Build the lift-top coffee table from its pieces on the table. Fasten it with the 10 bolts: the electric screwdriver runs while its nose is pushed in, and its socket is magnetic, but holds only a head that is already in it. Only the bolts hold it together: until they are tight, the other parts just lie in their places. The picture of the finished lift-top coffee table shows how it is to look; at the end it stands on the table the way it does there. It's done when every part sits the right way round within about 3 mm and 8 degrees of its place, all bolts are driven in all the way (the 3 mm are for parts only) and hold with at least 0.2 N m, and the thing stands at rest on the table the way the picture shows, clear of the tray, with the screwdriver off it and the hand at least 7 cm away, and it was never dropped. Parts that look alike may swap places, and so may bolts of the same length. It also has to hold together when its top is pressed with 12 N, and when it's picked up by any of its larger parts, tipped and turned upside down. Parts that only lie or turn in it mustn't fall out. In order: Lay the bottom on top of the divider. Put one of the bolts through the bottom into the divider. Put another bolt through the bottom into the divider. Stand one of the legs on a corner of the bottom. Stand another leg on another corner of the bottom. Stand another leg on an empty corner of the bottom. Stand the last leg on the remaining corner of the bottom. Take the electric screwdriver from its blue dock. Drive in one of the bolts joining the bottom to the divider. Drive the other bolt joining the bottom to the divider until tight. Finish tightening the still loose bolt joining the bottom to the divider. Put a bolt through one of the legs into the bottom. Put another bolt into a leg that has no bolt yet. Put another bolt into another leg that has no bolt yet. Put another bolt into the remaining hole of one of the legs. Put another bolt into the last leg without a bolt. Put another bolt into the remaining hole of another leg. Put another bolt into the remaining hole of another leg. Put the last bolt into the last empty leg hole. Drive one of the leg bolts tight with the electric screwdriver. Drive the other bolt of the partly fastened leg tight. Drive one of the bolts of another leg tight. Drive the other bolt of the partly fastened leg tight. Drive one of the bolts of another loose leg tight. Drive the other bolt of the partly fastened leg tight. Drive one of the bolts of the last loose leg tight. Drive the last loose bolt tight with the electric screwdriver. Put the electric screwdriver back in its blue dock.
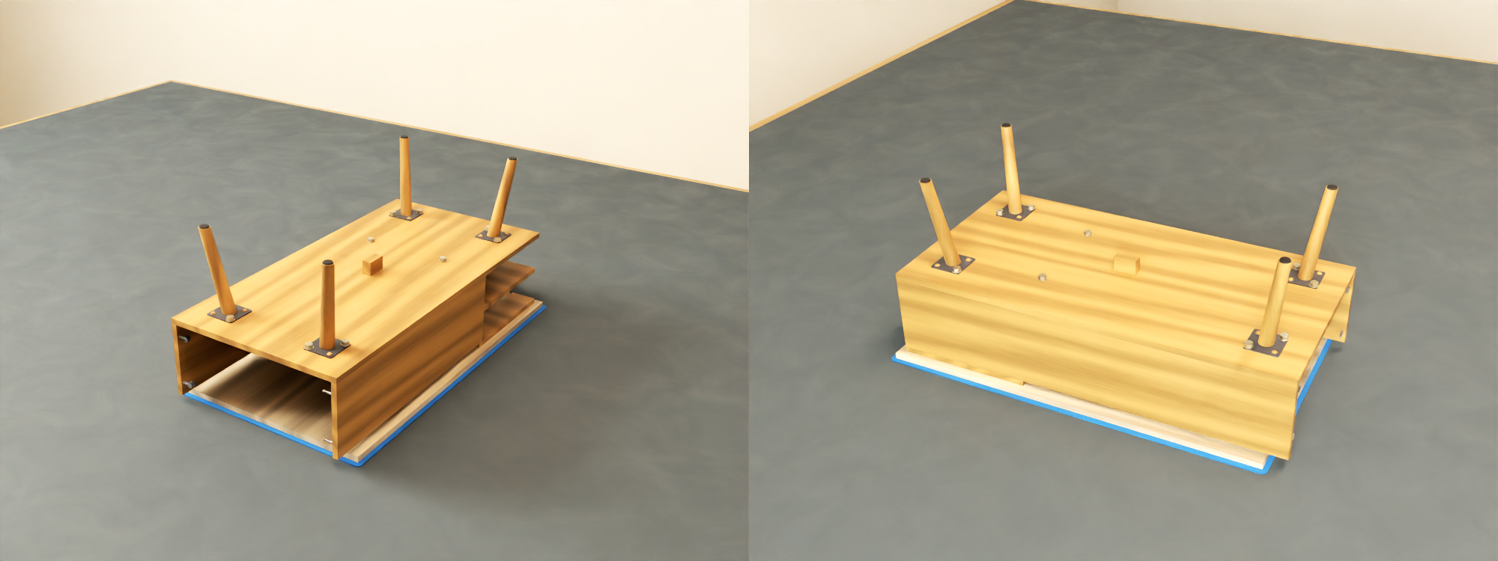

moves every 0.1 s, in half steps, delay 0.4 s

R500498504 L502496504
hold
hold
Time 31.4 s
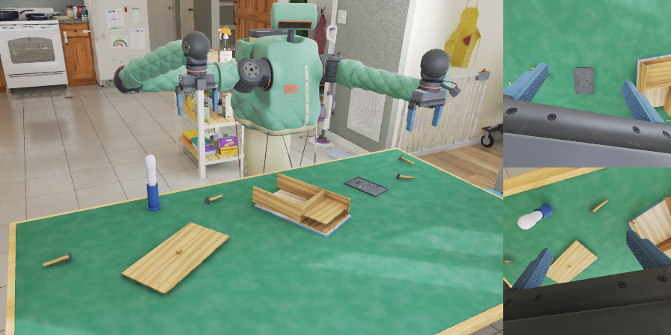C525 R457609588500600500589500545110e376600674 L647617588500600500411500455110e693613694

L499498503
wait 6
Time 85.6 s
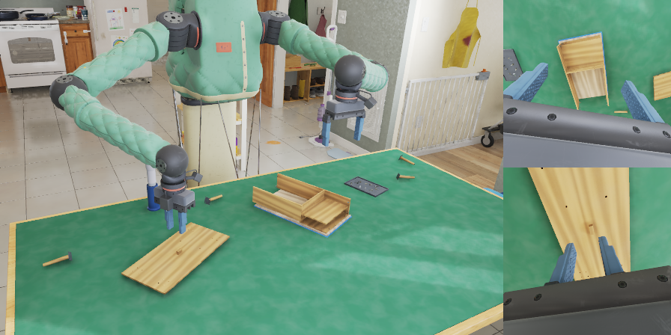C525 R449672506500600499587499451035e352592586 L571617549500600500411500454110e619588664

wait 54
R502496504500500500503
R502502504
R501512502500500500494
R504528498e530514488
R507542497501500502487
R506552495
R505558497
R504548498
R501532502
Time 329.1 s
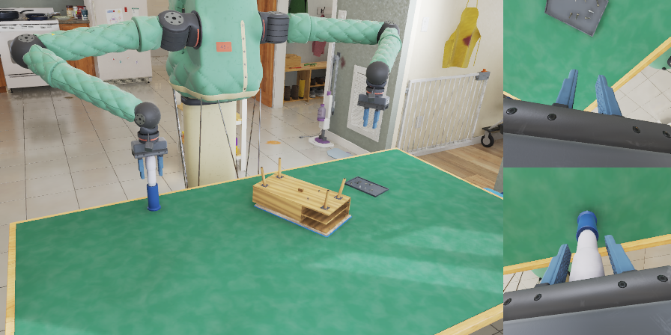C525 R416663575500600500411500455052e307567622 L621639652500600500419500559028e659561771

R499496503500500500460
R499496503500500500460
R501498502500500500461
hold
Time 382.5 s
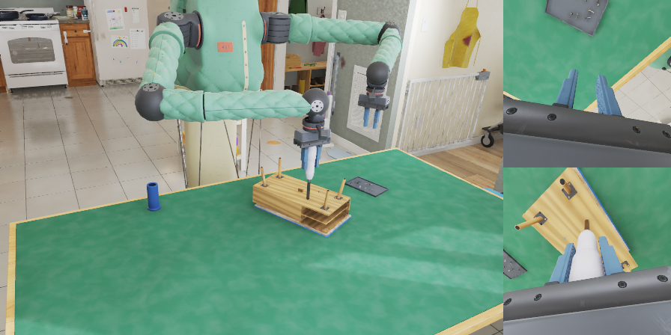C525 R551646562501600499411500455035e423594570 L622639652500600500419500559028e659561771

hold
hold
hold
hold
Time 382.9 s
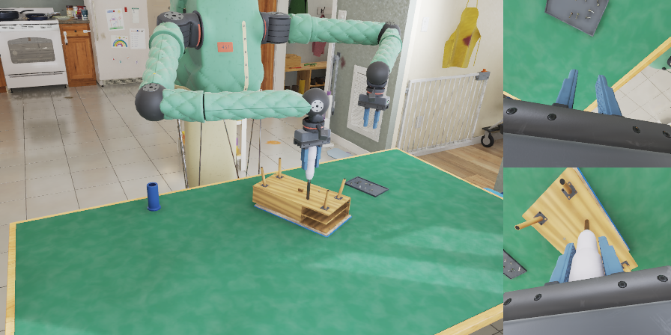C525 R551646562501600499411500455035e423594570 L622639652500600500419500559028e659561771

hold
hold
hold
hold
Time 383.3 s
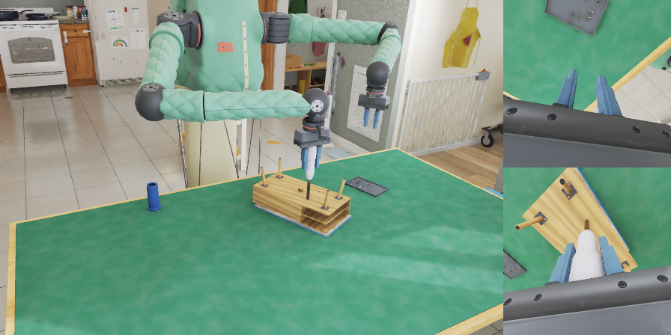C525 R551646562501600499411500455035e423594570 L622639652500600500419500559028e659561771

hold
hold
hold
hold
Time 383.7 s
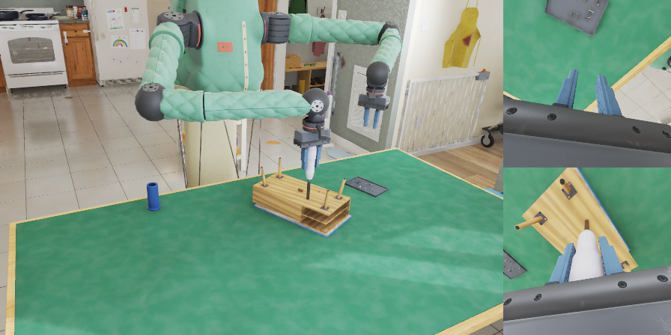C525 R551646562501600499411500455035e423594570 L622639652500600500419500559028e659561771

hold
hold
hold
hold
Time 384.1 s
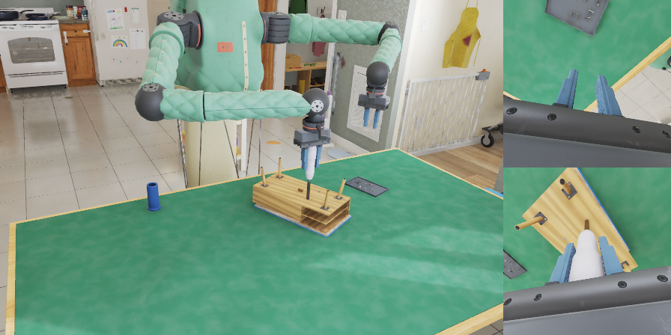C525 R551646562501600499411500455035e423594570 L622639652500600500419500559028e659561771

hold
hold
hold
hold
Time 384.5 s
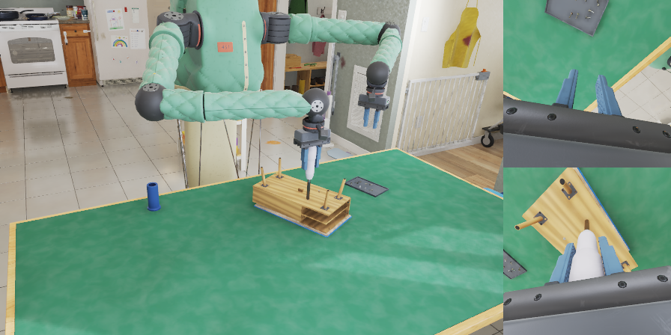C525 R551646562501600499411500455035e423594570 L622639652500600500419500559028e659561771

hold
hold
hold
hold
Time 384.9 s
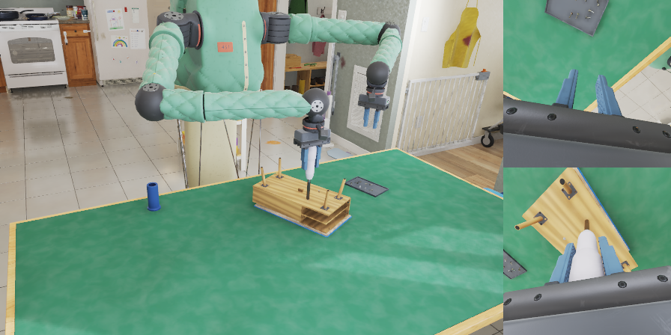C525 R551646562501600499411500455035e423594570 L622639652500600500419500559028e659561771

hold
hold
hold
hold
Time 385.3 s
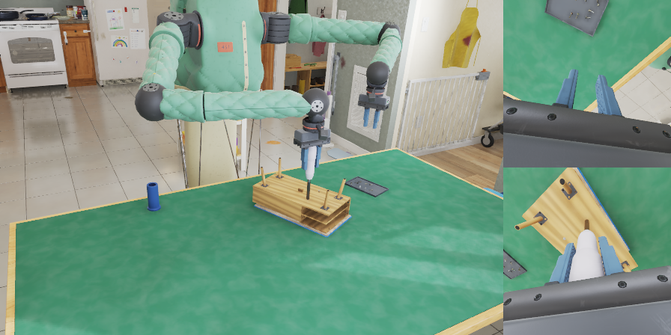C525 R551646562501600499411500455035e423594570 L622639652500600500419500559028e659561771

hold
hold
hold
hold
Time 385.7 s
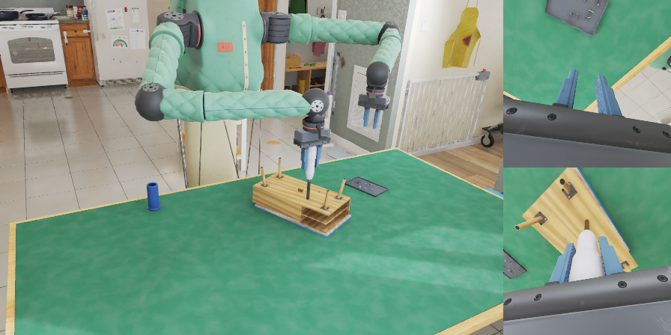C525 R551646562501600499411500455035e423594570 L622639652500600500419500559028e659561771

hold
hold
hold
hold
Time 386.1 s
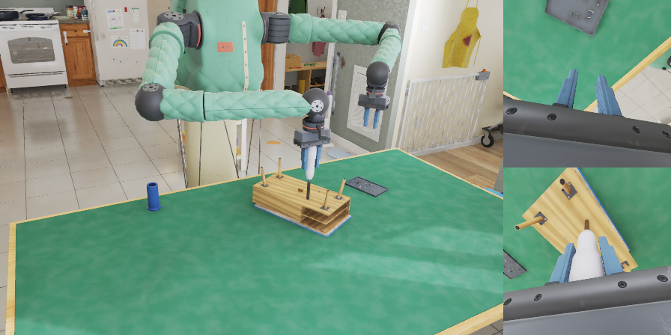C525 R551646562501600499411500455035e423594570 L622639652500600500419500559028e659561771

hold
hold
hold
hold
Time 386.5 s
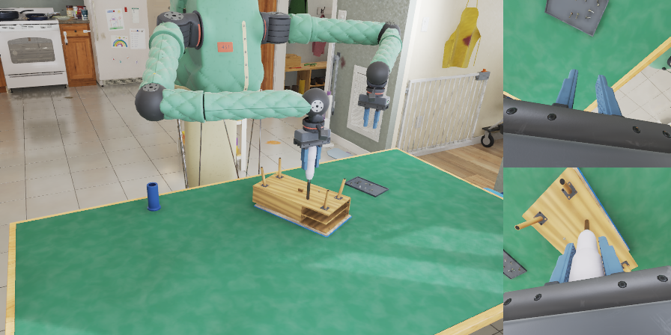C525 R551646562501600499411500455035e423594570 L622639652500600500419500559028e659561771

hold
hold
hold
hold
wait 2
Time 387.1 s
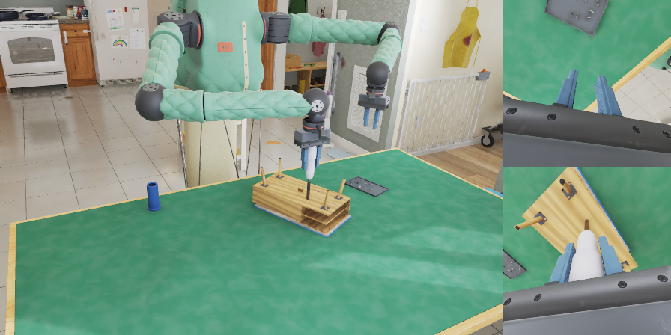C525 R551646562501600499411500455035e423594570 L622639652500600500419500559028e659561771

hold
hold
hold
hold
hold
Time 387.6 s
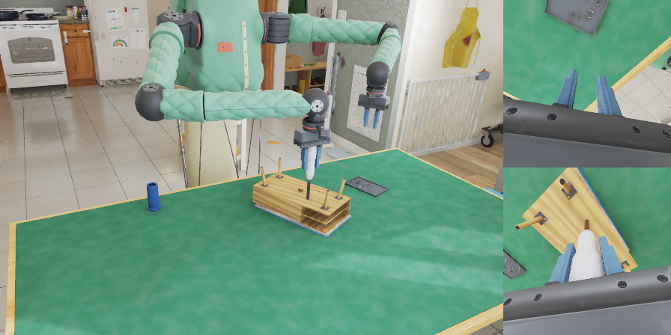C525 R551646562501600499411500455035e423594570 L622639652500600500419500559028e659561771

hold
hold
hold
hold
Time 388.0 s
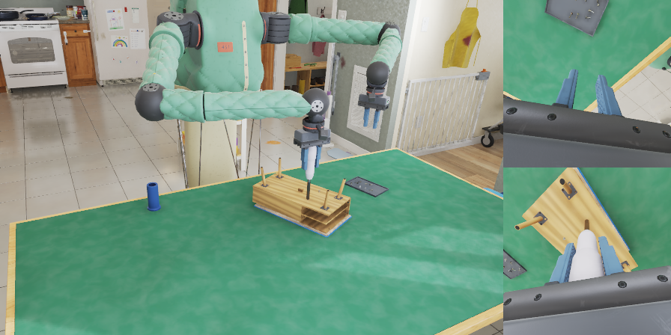C525 R551646562501600499411500455035e423594570 L622639652500600500419500559028e659561771

hold
hold
hold
hold
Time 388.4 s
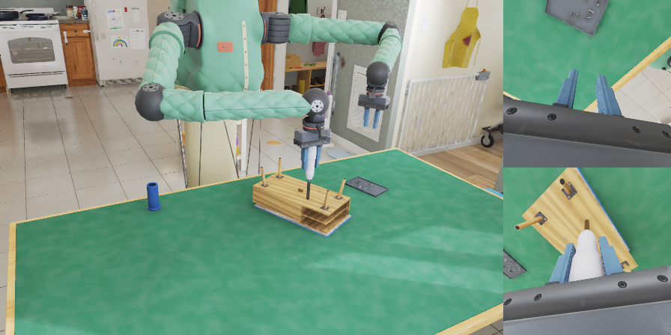C525 R551646562501600499411500455035e423594570 L622639652500600500419500559028e659561771

hold
hold
hold
hold
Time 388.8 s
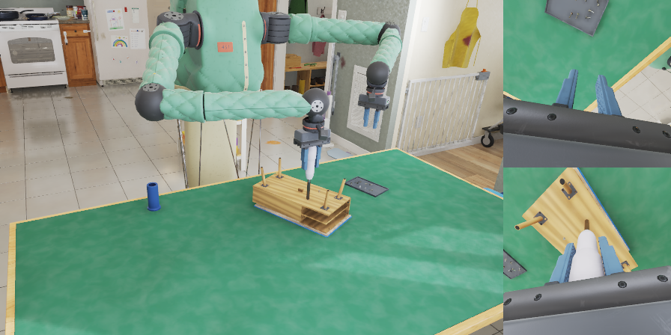C525 R551646562501600499411500455035e423594570 L622639652500600500419500559028e659561771

hold
hold
hold
hold
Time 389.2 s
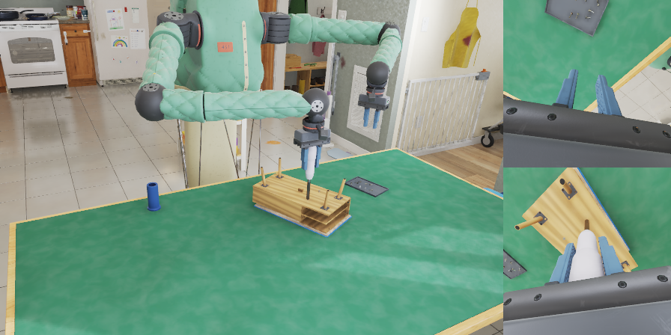C525 R551646562501600499411500455035e423594570 L622639652500600500419500559028e659561771

hold
hold
hold
hold
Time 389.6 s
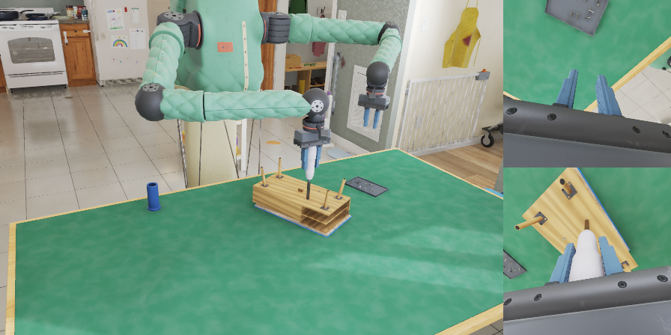C525 R551646562501600499411500455035e423594570 L622639652500600500419500559028e659561771

hold
hold
hold
hold
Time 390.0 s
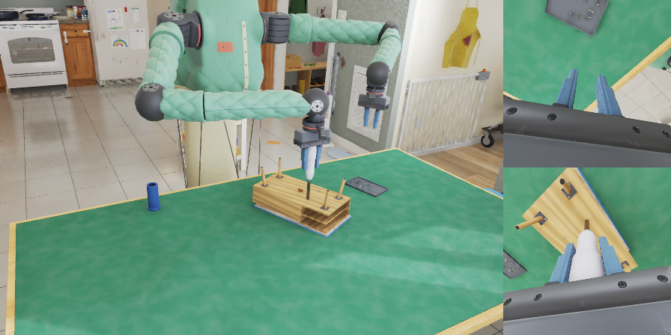C525 R551646562501600499411500455035e423594570 L622639652500600500419500559028e659561771

hold
hold
hold
hold
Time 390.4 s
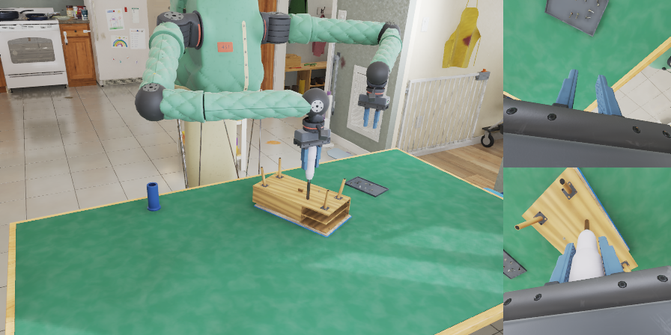C525 R550646562501600499411500455035e423594570 L622639652500600500419500559028e659561771

hold
hold
hold
hold
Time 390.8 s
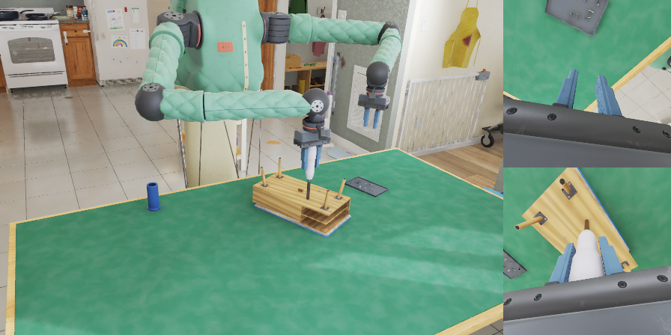C525 R551646562501600499411500455035e423594570 L622639652500600500419500559028e659561771

hold
hold
hold
hold
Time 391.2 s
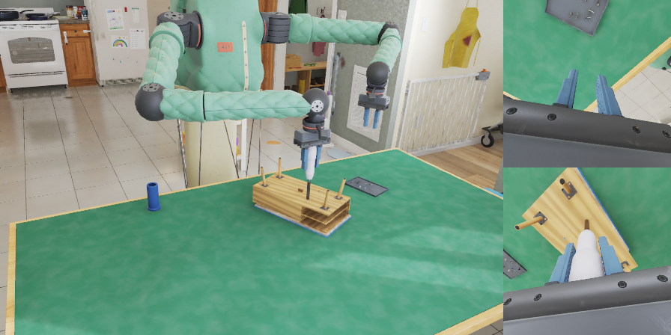C525 R551646562501600499411500455035e423594570 L622639652500600500419500559028e659561771

hold
hold
hold
hold
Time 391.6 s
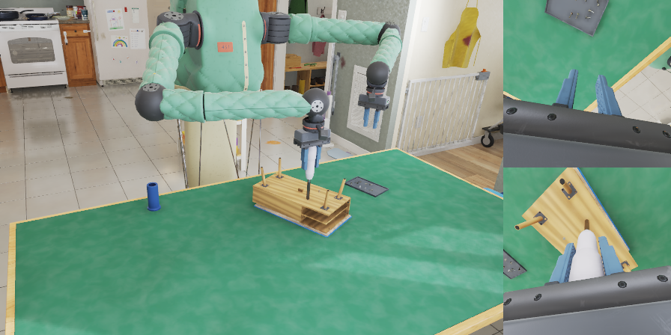C525 R551646562501600499411500455035e423594570 L622639652500600500419500559028e659561771

hold
hold
hold
hold
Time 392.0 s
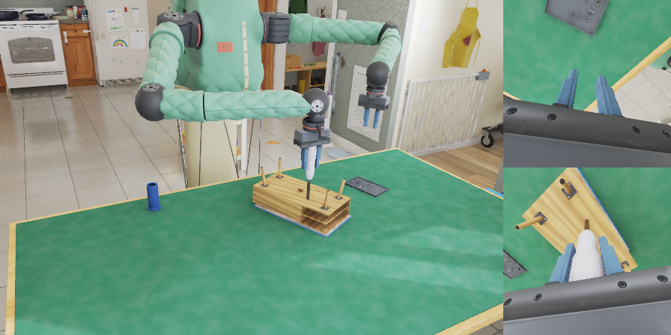C525 R551646562501600499411500455035e423594570 L622639652500600500419500559028e659561771

hold
hold
hold
hold
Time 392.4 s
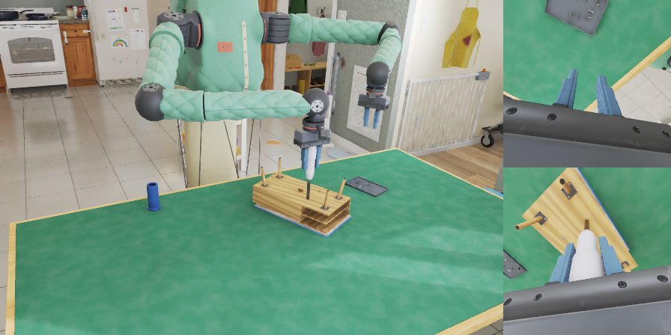C525 R551646562501600499411500455035e423594570 L622639652500600500419500559028e659561771

hold
hold
hold
hold
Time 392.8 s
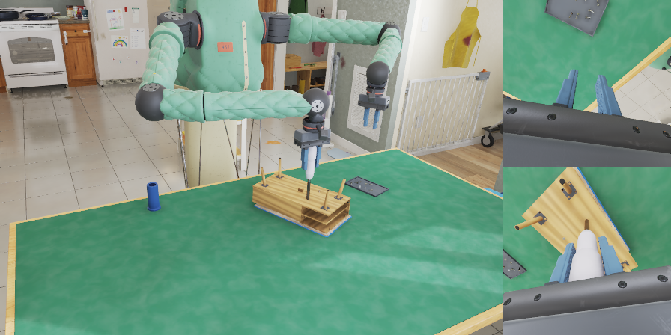C525 R550646562501600499411500455035e423594570 L622639652500600500419500559028e659561771

hold
hold
hold
hold
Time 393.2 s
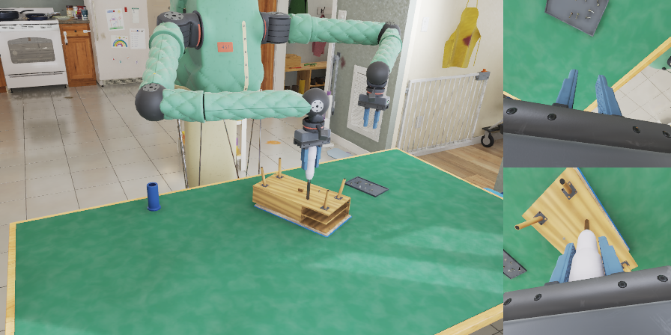C525 R550646562501600499411500455035e423594570 L622639652500600500419500559028e659561771

hold
hold
hold
hold
